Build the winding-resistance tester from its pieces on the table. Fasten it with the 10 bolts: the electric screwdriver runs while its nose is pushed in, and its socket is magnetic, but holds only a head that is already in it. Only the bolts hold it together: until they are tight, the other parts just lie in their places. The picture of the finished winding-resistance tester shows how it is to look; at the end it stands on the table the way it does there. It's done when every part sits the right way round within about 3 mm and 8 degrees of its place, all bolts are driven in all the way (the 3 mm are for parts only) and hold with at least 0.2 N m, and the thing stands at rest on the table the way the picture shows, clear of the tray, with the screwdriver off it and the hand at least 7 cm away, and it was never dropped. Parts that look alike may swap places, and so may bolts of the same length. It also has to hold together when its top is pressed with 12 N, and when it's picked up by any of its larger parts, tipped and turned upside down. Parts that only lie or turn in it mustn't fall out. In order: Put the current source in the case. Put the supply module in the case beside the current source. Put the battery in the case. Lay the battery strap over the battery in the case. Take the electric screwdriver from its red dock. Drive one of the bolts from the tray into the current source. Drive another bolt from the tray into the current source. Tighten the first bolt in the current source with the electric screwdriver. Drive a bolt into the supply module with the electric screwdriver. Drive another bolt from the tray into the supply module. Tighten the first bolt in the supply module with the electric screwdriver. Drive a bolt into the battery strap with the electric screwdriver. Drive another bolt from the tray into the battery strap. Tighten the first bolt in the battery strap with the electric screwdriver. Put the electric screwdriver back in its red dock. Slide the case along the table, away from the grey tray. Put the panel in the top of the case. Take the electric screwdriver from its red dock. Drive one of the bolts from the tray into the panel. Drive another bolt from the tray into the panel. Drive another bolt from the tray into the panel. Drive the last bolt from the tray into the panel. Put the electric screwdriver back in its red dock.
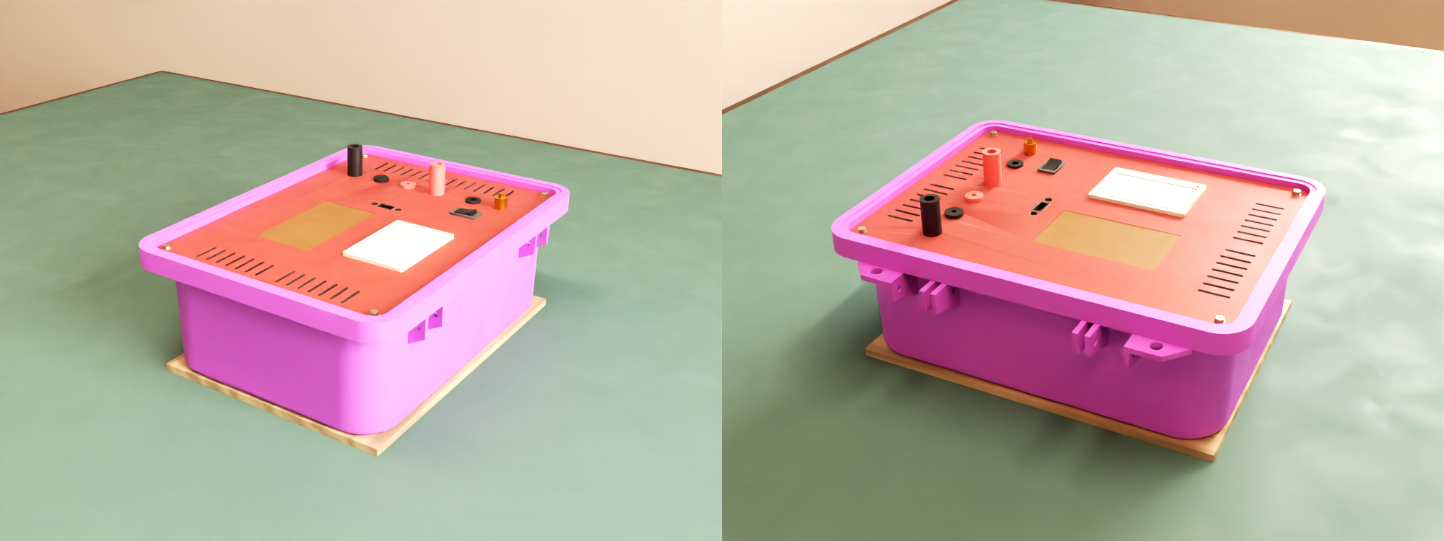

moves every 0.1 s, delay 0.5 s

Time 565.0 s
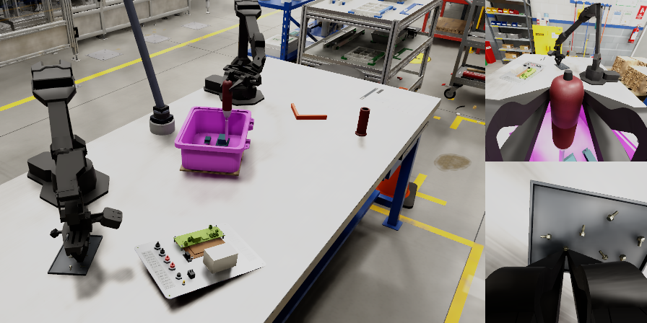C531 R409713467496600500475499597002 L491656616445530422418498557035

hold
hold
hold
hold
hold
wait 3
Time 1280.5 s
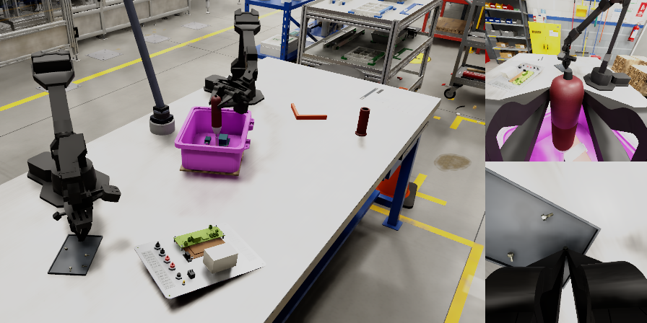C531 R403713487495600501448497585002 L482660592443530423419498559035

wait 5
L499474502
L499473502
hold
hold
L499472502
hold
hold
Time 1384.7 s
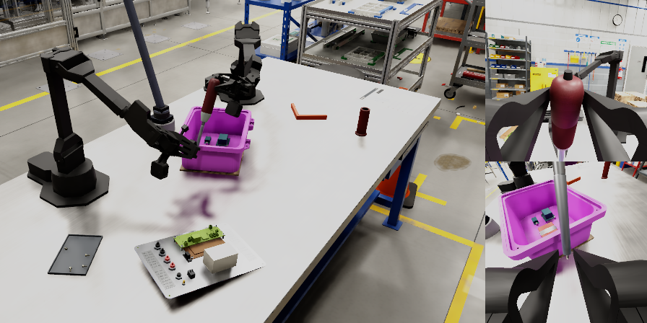C531 R471682563539560570585505448018 L479638575438488423422498563035

R486480476471472487500 L465446548507506487500
R486480477468469488500 L464461551510505485500
R486480478467468489500 L468476550511503485500
R485480479466467491500 L475490543509502487500
R485480478466466493500 L484499533505501490500
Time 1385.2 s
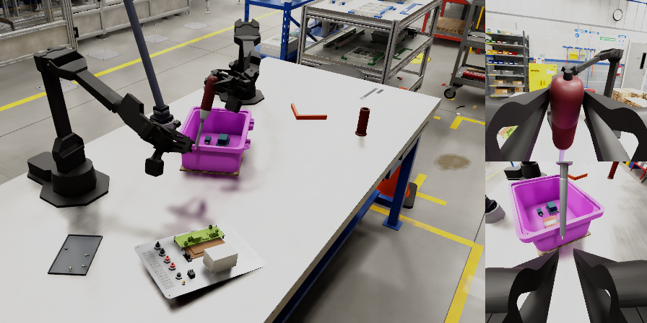C531 R466677555534567567591495459018 L477635578436494423423498564035

R485480476466466495500 L491509521502500494500
R486479474467466497500 L495518510501500497500
R487479475468468499500 L497521504500500499500
R488478476471471500500 L497519503
R491479480475476500500 L497517501
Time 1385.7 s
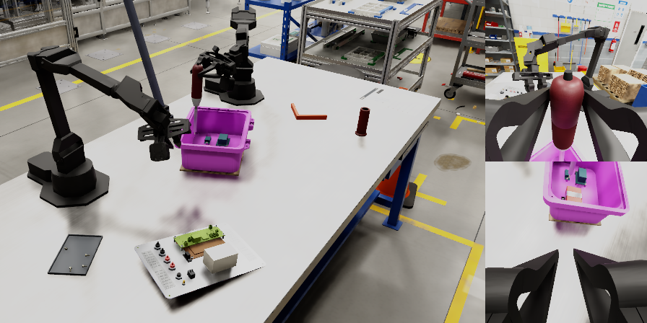C531 R459673546517588545597479506018 L466635594433522429427499568035

R494481484481481500500 L497511501
R498483489487488499500 L497501501498500502500
R500486494
hold
hold
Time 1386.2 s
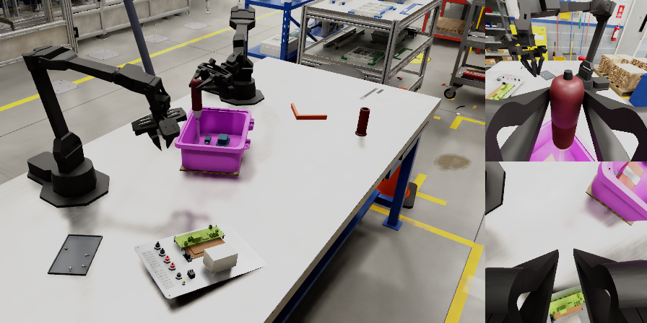C531 R452670537501600510584494553018 L465648597434529430427500569035

R503490500499498496500 L497486501
hold
R503490501
hold
hold
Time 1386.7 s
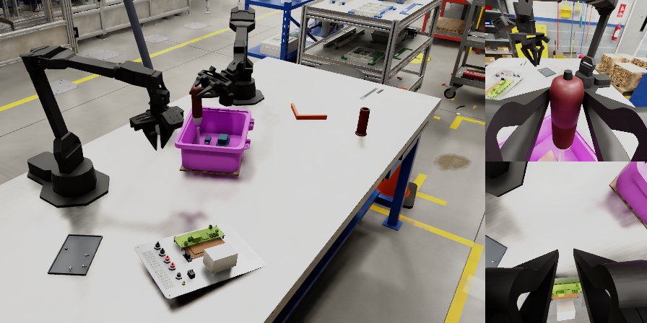C531 R450667533497600496577505564018 L465654597434529431427499569035

hold
hold
hold
hold
hold
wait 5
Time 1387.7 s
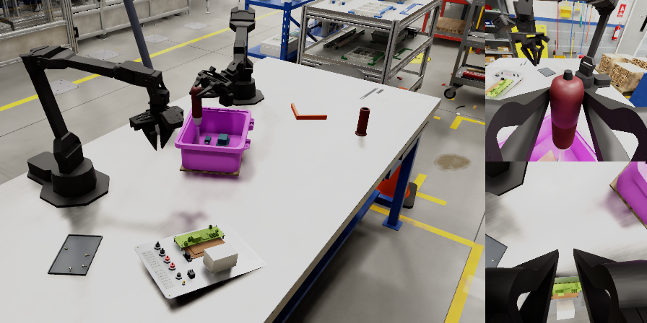C531 R450667533497600496577505564018 L465654597434530431427499569035

hold
hold
hold
hold
hold
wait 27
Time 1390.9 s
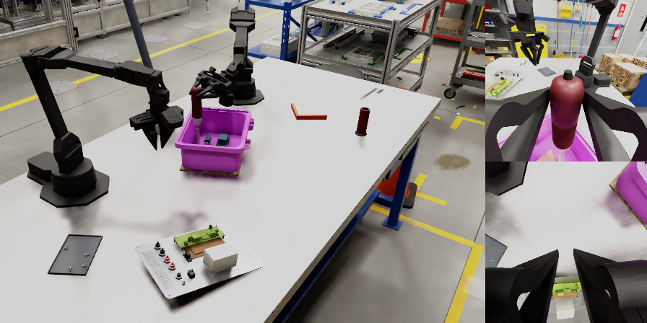C531 R450667533498600496576505564018 L465654597434530431427499569035

hold
hold
hold
hold
hold
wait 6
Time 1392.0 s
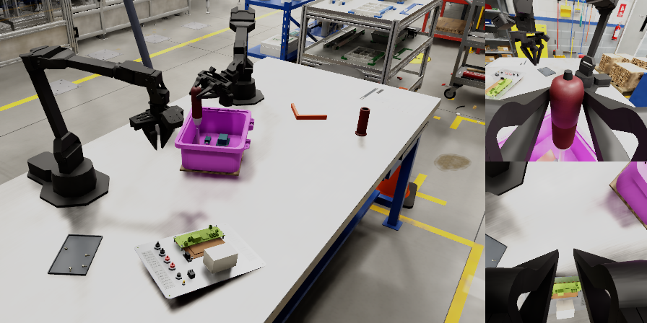C531 R450667533498600496576504564018 L465654597434530431427499569035

hold
hold
hold
hold
hold
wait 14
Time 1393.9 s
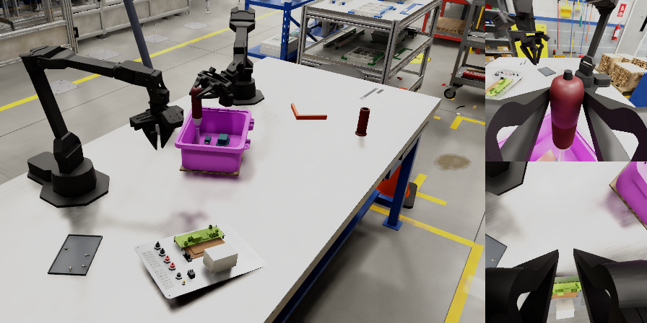C531 R450667533498600496576504564018 L465654597434530431427499569035

hold
hold
hold
hold
hold
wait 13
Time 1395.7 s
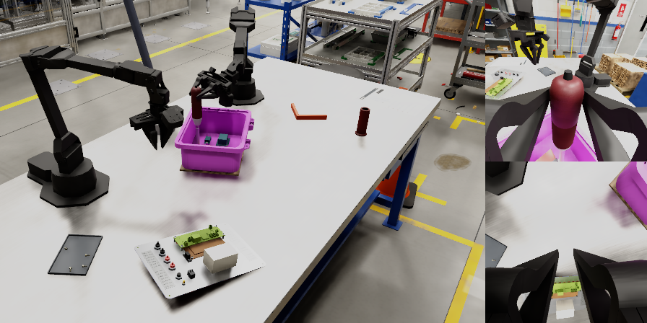C531 R450667533498600496576504564018 L465655597434530431427499569035

hold
hold
hold
hold
hold
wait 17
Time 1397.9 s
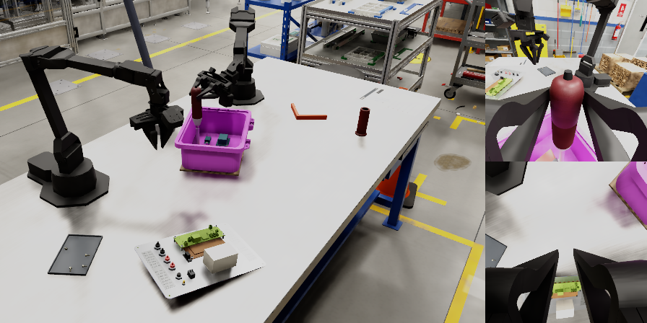C531 R450667533498600496576504564018 L465655597434530431427499569035

hold
hold
hold
hold
hold
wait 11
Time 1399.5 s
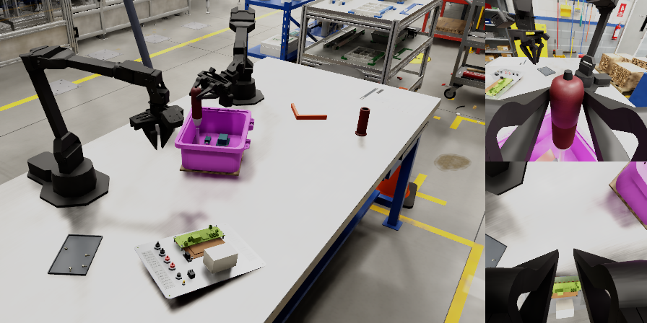C531 R450667533498600496576504564018 L465655597434530431427499569035

hold
hold
hold
hold
hold
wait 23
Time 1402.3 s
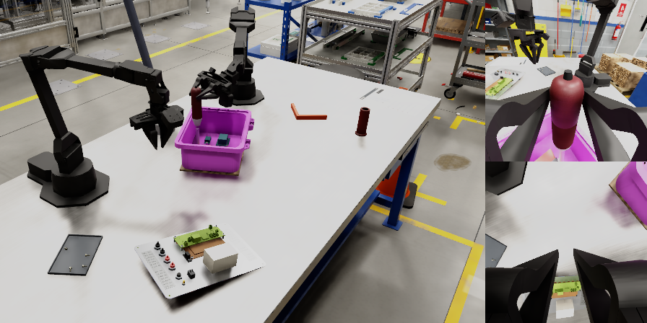C531 R450667533498600496576504564018 L465655597434530431427499569035

hold
hold
hold
hold
hold
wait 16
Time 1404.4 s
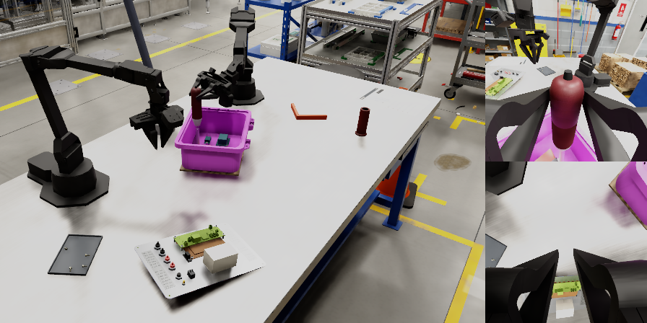C531 R450667533498600496576504564018 L465655597434530431427499569035

hold
hold
L498482500
L497485500
L496489500
L496493500
L495495500
L495493500
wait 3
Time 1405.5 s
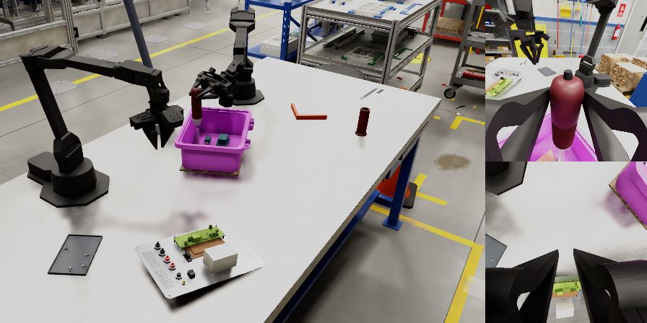C531 R450667533498600496576504564018 L465655597434529431427499569035

hold
hold
hold
hold
hold
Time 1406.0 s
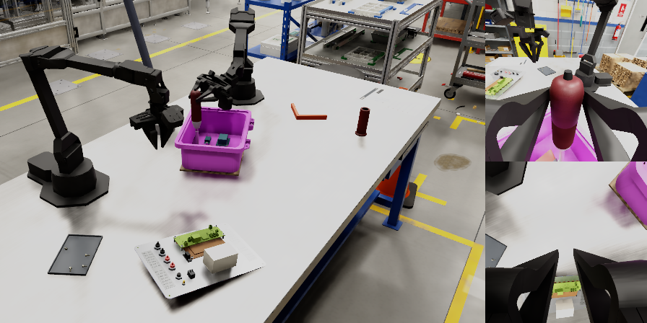C531 R450667533498600496576504564018 L465657596434529431427499568035

hold
hold
hold
hold
hold
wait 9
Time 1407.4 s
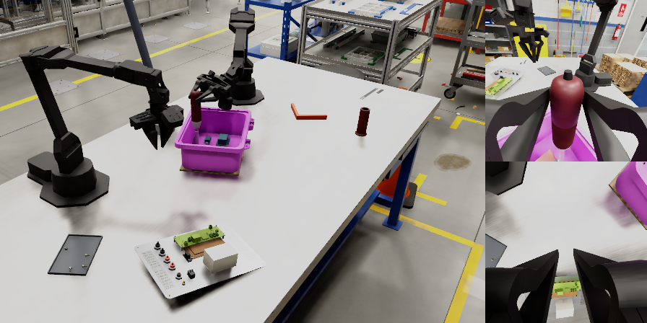C531 R450667533498600496576504565018 L465657597434530431427499569035

hold
hold
hold
hold
hold
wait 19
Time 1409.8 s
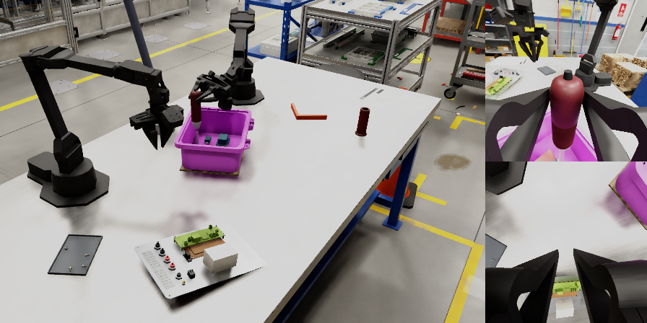C531 R450667533498600496576504565018 L465658597434530431427499569035

hold
hold
hold
hold
hold
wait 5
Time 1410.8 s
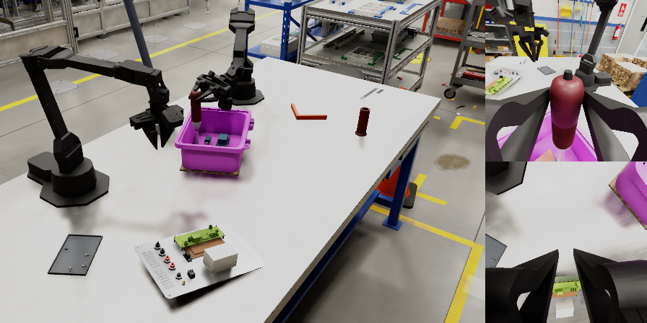C531 R450667533498600496576504565018 L465658597434530431427499569035

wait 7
L498485500
L500488500
L501489500
hold
hold
hold
hold
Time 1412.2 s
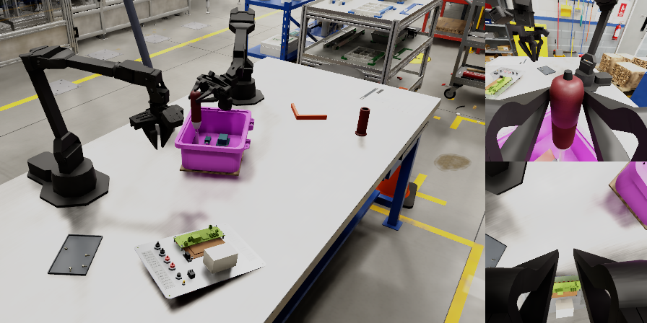C531 R450667533498600496576504565018 L465658597434530431427499569035

hold
hold
hold
L502486499
L503487499
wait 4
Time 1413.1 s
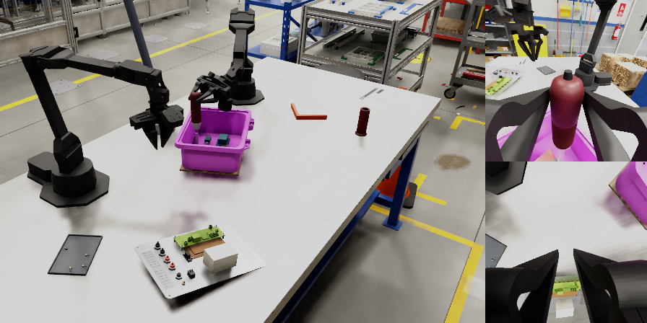C531 R450667533498600496576504565018 L464659597434530431428499569035

hold
hold
hold
L503485500
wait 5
L503485499
L502485499
L500486499
L499487499
hold
L498487500
L497487500
hold
L496487500
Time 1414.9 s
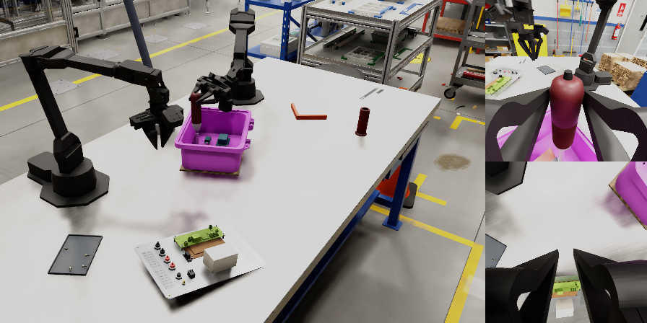C531 R450667533498600496576504565018 L465659597434530431428499569035

hold
L497487500
L497487500
hold
hold
hold
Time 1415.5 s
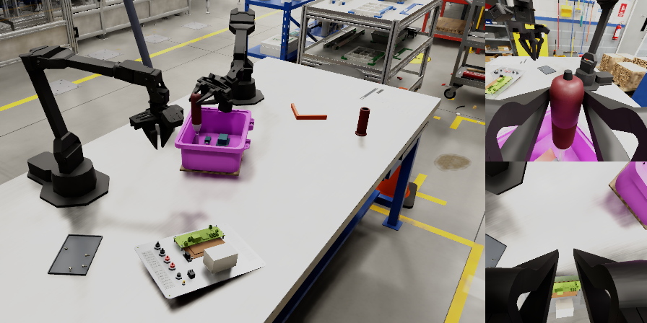C531 R450667533498600496576504565018 L465660596434529430427499568035

hold
hold
hold
hold
hold
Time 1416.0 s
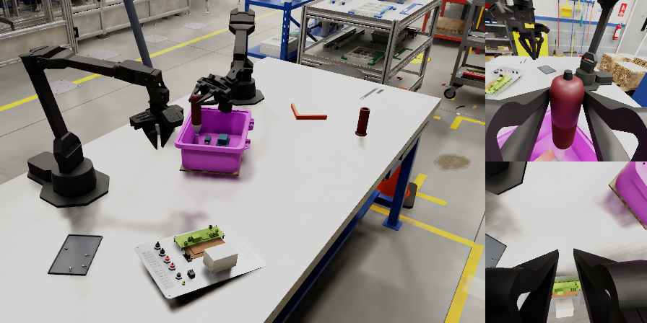C531 R450667533498600496576504565018 L465660596434530431427499568035

hold
hold
hold
L497486500
L498487500
hold
hold
hold
hold
hold
hold
L498486500
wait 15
L499485500
L500486500
hold
L501486501
L503487501
L504487501
L505488501
hold
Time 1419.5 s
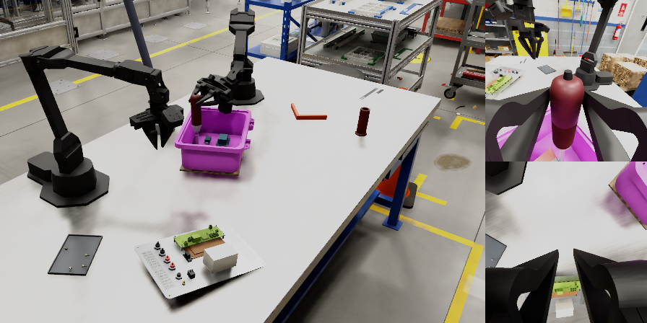C531 R450667534499600496576504565018 L465661596434529431427499569035

hold
hold
hold
hold
hold
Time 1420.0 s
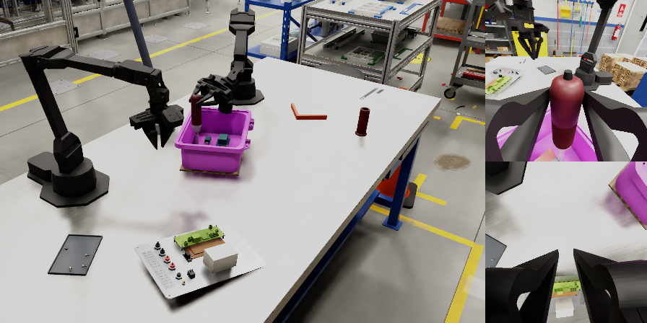C531 R450667534499600496576504565018 L465661596434529431428499569035

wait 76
L503489501
hold
L504490501
L503491502
L503492502
hold
L504492501
hold
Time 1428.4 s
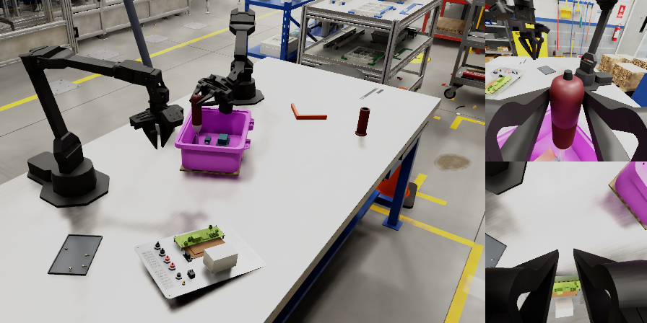C531 R450666534499600496576504565018 L465661596434529431428499569035

L504493501
L504494501
L504495502
hold
hold
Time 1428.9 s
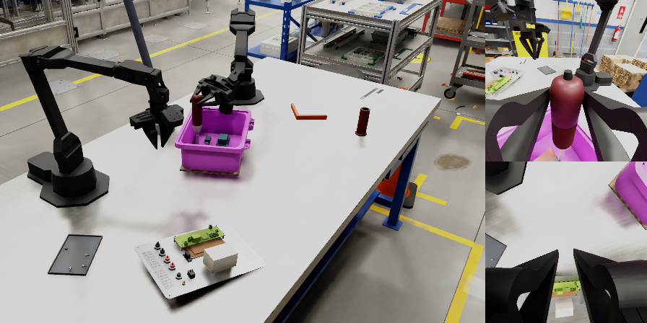C531 R450666534499600496576504565018 L465661597434528431427498569035

hold
hold
hold
hold
hold
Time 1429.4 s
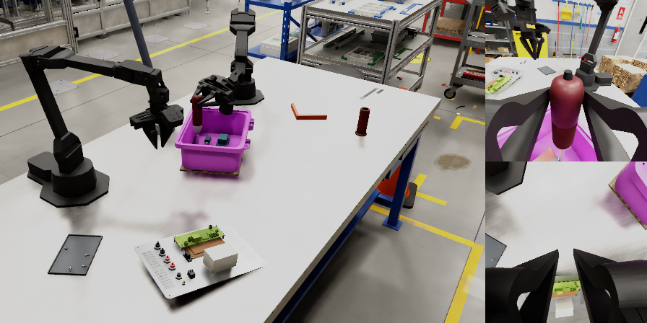C531 R450666534499600496576504565018 L466661597433528431427498569035

hold
hold
hold
hold
hold
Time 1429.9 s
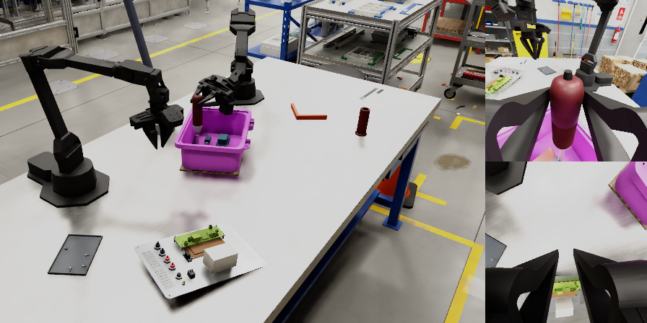C531 R450666534499600496576504565018 L466661597433527431427498569035

hold
hold
hold
hold
hold
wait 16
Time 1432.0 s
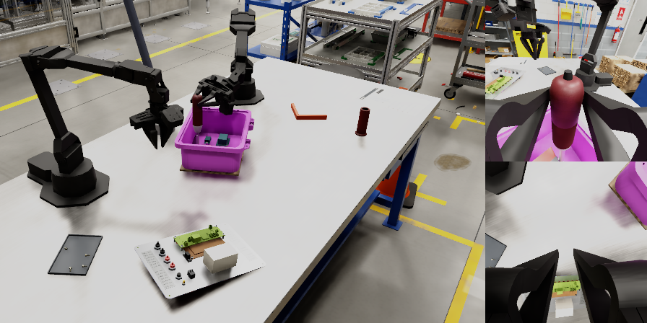C531 R450666534499600495576504565018 L466661597433527431427498569035

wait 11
L503495501
L503496502
L503497502
L503498502
L503499502
L502499502
L502500502
L502500502
hold
hold
hold
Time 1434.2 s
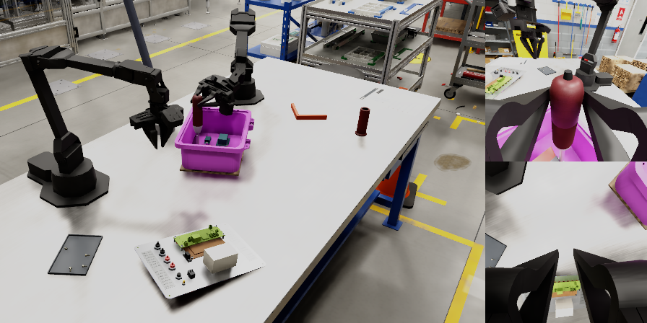C531 R450666534499600495576504565018 L466662597433527430427498569035

hold
hold
hold
L502499501
hold
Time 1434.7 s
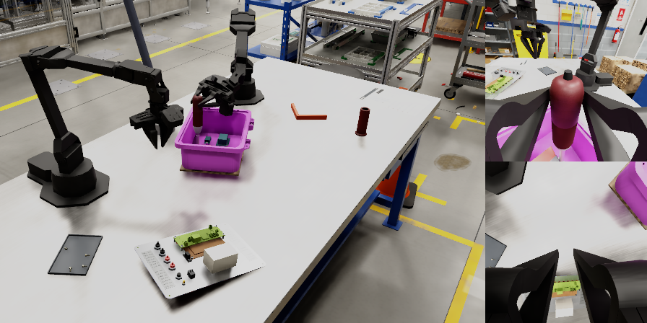C531 R450666534499600495576504565018 L466662597434527430427498569035

hold
hold
hold
hold
hold
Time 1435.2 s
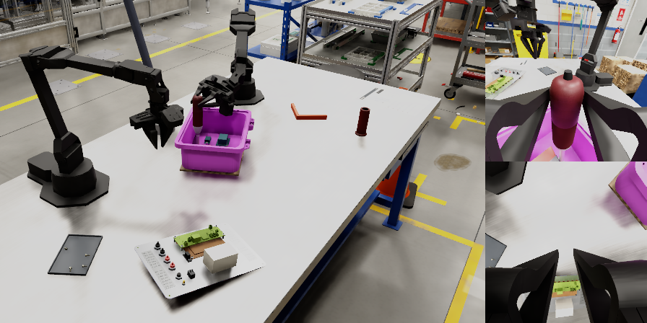C531 R450666534499600495576504565018 L466662597434527430427498569035

hold
hold
hold
hold
hold
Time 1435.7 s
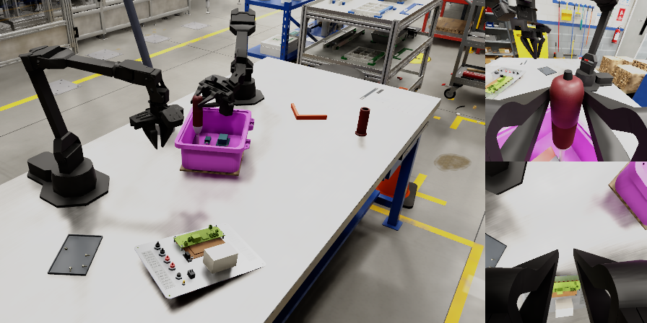C531 R450666534499600495576504565018 L466662597433527430427498569035

hold
hold
hold
hold
hold
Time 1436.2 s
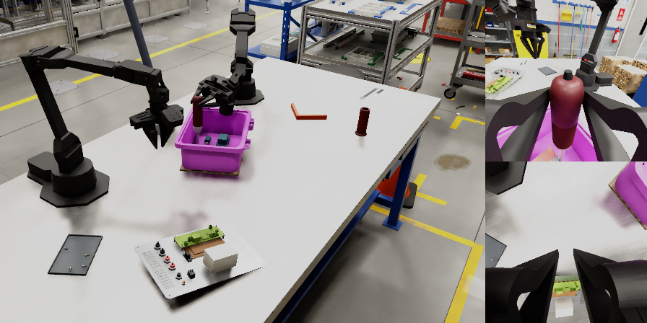C531 R450666534499600495576504565018 L466662597433527430427498569035

hold
hold
hold
hold
hold
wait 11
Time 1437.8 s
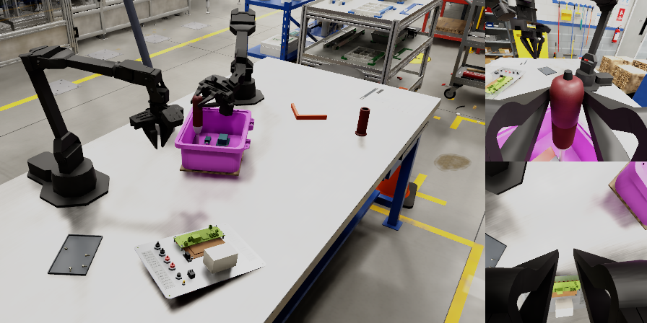C531 R450666534499600495576504565018 L466662597433527430427498569035

hold
hold
hold
hold
hold
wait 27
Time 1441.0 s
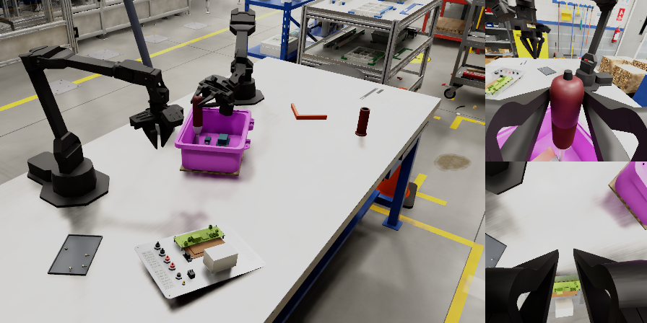C531 R450666534499600495576504565018 L466662597433527430427499569035

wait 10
L502488500497500499500
L501470499494500501500
L500458499492500502500
L500455498
L500453499
L501449499491499502500
L502445500491499502500
L506441500
L512440499492497501500
L520440498492495500500
L529444498493493499500
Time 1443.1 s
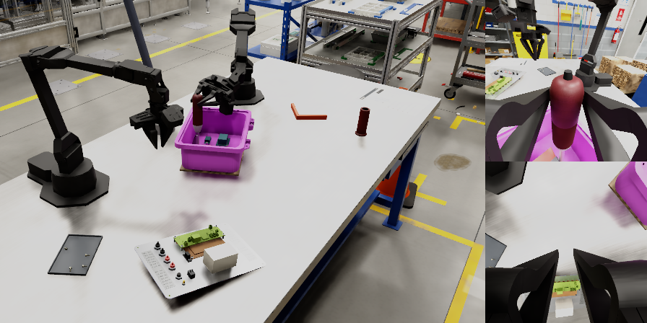C531 R450666534499600495576504565018 L466661597433527430427498569035

L538450497493492499500
L542464497494491499500
L540484496497492499500
L532496497498494500500
L521501499
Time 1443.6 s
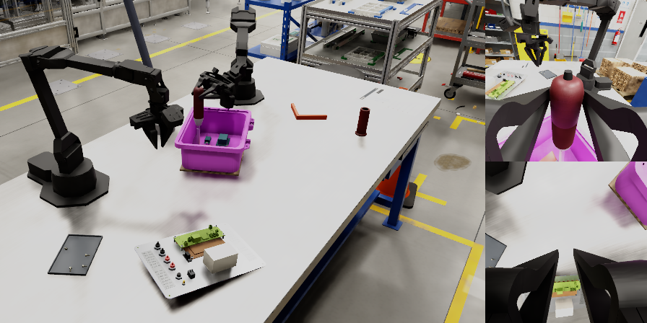C531 R450666534499600495576504565018 L468654597435526429426498567035

L511503499498498500500
L505501500
L501495500
L501491500
hold
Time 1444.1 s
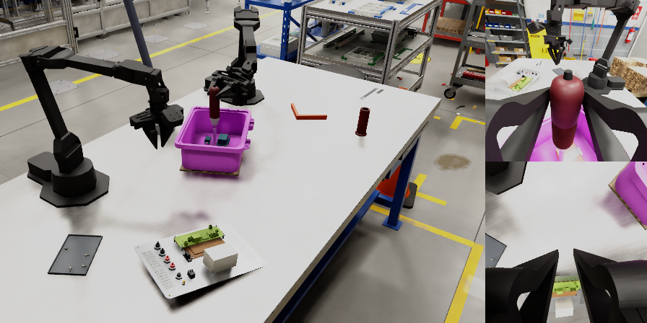C531 R450666534499600495576504565018 L482653594442528423420500560035

hold
hold
hold
hold
hold
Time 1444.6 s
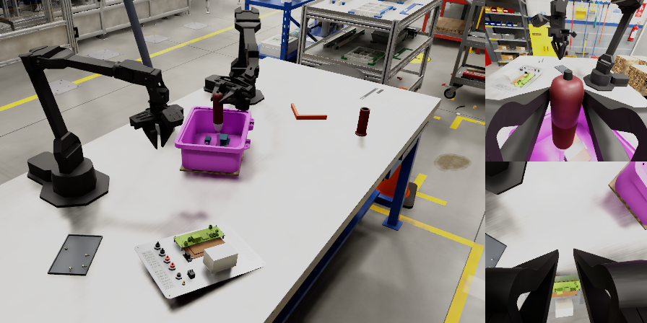C531 R450666534499600495576504565018 L483658594443529423419500559035

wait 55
L498487499
L494490499
L493492499
hold
hold
hold
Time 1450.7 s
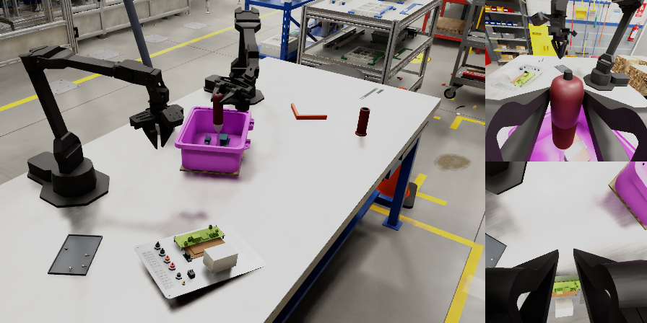C531 R450666534499600495576504565018 L483658594443530423419500559035

hold
hold
hold
hold
hold
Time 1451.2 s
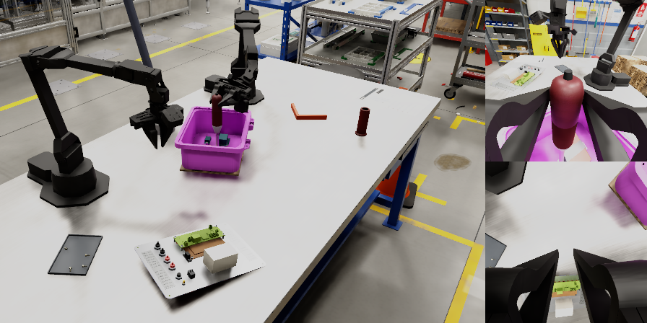C531 R450666534499600495576504565018 L482660594444529423419500559035

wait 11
L498486499
L499486499
L499487499
L500486499
L500486498
L501486498
L502486497
L503486497497500501500
hold
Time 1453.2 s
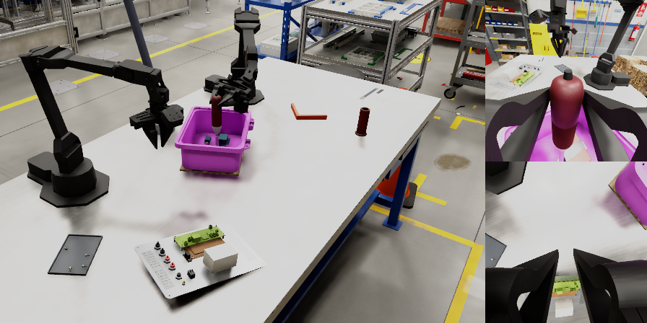C531 R450666534499600495576504565018 L482660594444529423419500559035

L503486496
hold
hold
L503486497
hold
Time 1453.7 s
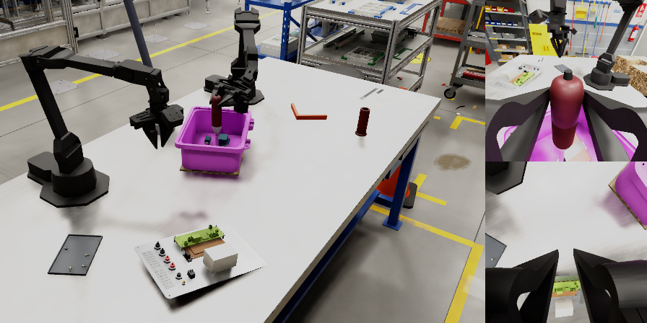C531 R450666534499600495576504565018 L482660594443529423419499559035

hold
hold
hold
hold
hold
